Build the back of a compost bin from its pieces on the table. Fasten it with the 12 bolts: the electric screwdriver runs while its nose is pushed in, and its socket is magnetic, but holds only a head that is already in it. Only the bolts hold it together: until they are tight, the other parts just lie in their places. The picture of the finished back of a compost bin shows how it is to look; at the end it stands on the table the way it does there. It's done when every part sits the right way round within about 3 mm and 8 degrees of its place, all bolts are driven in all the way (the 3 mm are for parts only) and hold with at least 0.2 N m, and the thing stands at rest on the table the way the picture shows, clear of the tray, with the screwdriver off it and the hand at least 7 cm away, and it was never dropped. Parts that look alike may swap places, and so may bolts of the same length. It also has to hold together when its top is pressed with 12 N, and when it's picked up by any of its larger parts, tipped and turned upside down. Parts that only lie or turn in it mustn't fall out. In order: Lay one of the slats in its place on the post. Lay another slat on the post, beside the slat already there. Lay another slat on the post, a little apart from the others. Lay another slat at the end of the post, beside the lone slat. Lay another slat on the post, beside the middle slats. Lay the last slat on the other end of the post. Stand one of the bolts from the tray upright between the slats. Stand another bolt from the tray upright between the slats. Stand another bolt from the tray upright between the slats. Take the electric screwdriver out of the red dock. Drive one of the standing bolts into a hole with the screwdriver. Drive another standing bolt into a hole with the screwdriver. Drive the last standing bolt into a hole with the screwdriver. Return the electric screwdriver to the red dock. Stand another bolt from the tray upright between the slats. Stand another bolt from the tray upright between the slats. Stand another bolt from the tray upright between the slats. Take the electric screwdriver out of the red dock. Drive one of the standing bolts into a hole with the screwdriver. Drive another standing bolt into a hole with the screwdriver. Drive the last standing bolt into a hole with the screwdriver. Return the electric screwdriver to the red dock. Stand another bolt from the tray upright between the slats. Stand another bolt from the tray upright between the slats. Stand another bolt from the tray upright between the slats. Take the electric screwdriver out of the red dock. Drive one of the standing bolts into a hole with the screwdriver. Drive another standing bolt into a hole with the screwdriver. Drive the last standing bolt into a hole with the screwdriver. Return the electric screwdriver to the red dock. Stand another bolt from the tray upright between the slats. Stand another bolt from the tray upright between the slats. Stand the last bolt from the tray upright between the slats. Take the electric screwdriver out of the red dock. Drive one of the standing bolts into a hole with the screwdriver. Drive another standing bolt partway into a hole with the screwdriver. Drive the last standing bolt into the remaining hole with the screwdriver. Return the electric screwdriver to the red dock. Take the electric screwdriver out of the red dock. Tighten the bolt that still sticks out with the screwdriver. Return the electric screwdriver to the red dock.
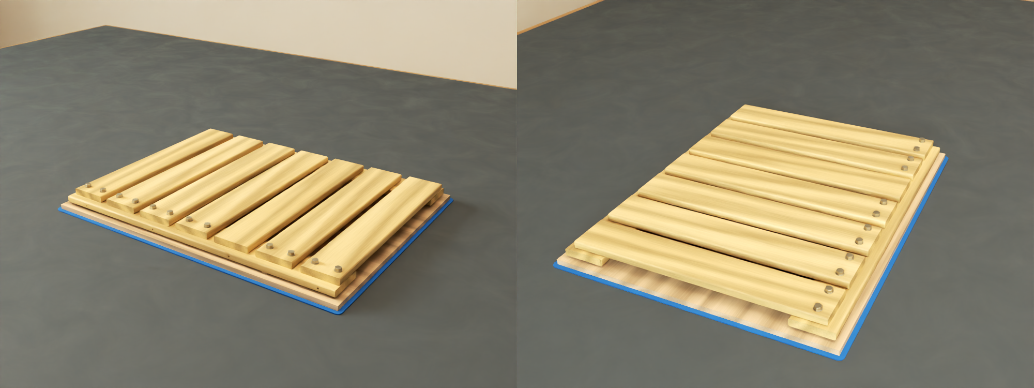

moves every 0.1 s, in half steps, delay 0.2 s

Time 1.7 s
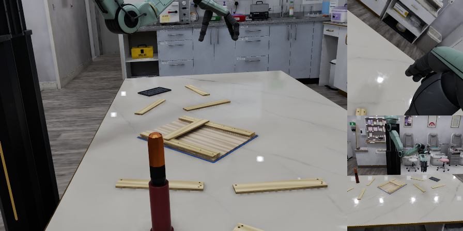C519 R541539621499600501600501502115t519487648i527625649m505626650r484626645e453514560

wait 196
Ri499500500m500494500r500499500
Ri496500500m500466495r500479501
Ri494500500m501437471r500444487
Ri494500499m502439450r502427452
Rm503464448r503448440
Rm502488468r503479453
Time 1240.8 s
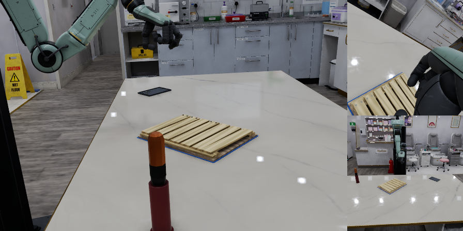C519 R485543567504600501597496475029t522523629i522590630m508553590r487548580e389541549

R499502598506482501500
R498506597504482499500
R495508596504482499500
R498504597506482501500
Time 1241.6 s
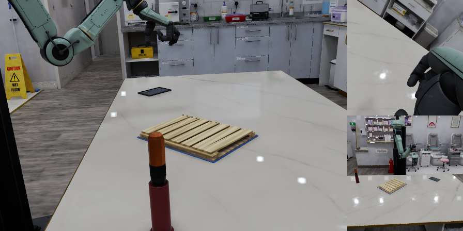C519 R484545611503600507600497503029t522523629i522590630m508553590r487548580e394537562

R499506598506482501500
R498506597506482501500
R501506597504482499500
R503508596506482501500
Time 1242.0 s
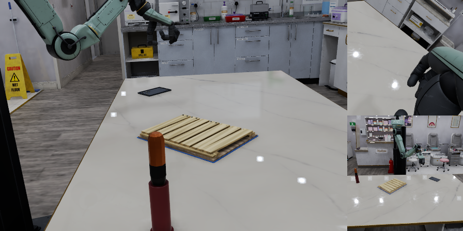C519 R484546634501600509598497518029t522523629i522590630m508553590r487548580e398533571

R503506596504482502500
R503502596503482500500
R501500594504482499500
R500504596506482501500
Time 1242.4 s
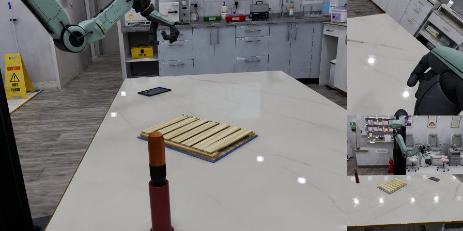C519 R484548655498599511595498531029t522523629i522590630m508553590r487548580e403527581

R500506593506482501500
R501504587504484499500
R502504572504486499500
R500502550504490499500
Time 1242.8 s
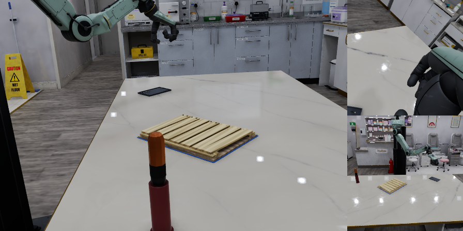C519 R484549676495599513590498544029t522523629i522590630m508553590r487548580e407518591

R502500526
hold
R502500499
hold
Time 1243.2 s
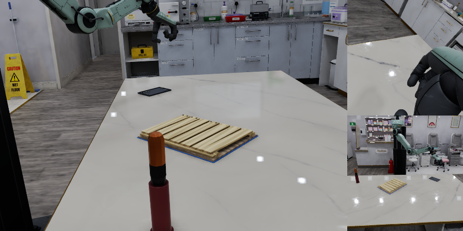C519 R484550686495599514587498549029t522523629i522590630m508553590r487548580e409514595

hold
hold
hold
R500504500
R500514500e500512500
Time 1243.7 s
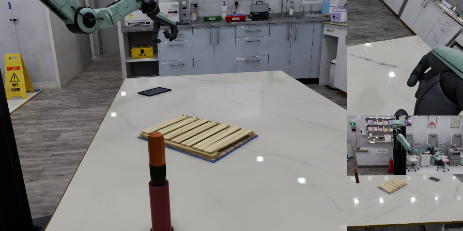C519 R484550686495599514587497549029t522523629i522590630m508553590r487548580e409515595

R500528500e502528499
R499538498e502540499
R500546500e502548499
R500554500e503556500
